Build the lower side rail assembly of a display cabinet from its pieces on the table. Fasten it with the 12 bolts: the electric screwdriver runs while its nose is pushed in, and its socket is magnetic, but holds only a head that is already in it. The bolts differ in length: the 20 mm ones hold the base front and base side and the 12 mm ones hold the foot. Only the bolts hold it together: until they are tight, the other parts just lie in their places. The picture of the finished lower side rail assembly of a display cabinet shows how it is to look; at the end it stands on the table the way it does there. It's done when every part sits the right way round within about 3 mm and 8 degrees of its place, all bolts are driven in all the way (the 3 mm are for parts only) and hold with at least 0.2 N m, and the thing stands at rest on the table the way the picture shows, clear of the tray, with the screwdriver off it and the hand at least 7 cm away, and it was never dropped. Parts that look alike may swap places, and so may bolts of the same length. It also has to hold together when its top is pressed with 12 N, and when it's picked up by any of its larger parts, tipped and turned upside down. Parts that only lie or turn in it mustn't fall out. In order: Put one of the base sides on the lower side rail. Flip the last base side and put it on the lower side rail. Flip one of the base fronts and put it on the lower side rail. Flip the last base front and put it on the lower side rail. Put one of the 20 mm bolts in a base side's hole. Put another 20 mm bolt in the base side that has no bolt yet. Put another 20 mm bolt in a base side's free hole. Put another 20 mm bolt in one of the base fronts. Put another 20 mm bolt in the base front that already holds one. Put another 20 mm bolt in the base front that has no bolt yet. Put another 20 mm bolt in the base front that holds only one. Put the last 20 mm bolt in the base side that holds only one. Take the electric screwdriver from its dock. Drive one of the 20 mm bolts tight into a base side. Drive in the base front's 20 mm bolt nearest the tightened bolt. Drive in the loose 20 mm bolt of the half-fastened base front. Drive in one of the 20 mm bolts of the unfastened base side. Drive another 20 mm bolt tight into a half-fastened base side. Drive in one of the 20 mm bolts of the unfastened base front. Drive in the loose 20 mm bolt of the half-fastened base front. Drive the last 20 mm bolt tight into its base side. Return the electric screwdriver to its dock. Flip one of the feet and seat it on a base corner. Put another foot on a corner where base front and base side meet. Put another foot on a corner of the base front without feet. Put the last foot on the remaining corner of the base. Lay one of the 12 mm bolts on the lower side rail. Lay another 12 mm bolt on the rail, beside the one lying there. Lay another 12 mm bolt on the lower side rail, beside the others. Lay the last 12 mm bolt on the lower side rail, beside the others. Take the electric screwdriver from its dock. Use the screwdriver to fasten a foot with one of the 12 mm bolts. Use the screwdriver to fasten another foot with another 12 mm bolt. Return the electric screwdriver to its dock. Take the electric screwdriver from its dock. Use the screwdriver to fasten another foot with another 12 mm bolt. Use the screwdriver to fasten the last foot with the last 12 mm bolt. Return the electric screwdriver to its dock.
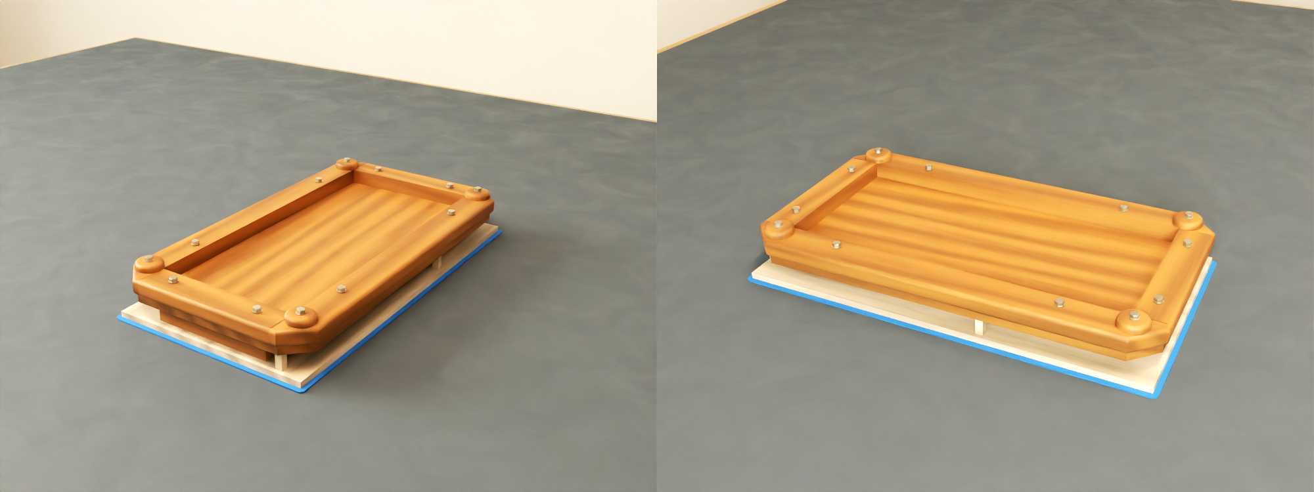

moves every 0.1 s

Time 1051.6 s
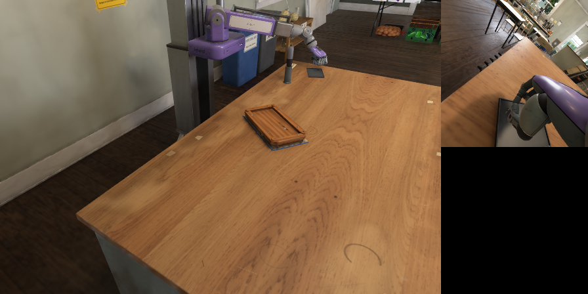C535 R657663711500600500582500443000t518543602i520554602m507533570r492529564l483531556e608607723

hold
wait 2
R498496498
R494488493
R490482487
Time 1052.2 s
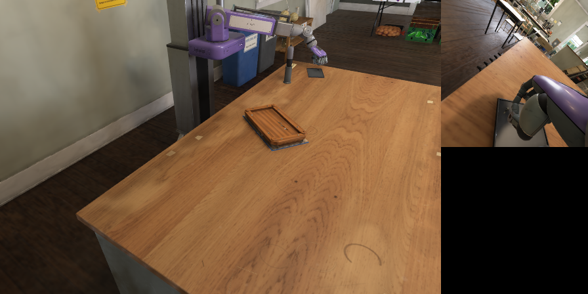C535 R657661710500600500582500443000t518543602i520554602m507533570r492529564l483531556e607606722

R487482483
R488487483
R492493489
hold
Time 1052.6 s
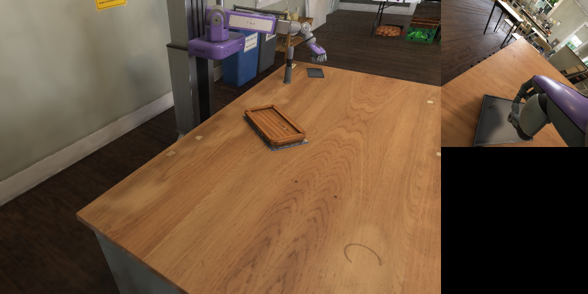C535 R652656704500600500582500443000t518543602i520554602m507533570r492529564l483531556e603602717

R499499499
hold
hold
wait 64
R499492500t500502499i500497499m500500501r499500500l500500502
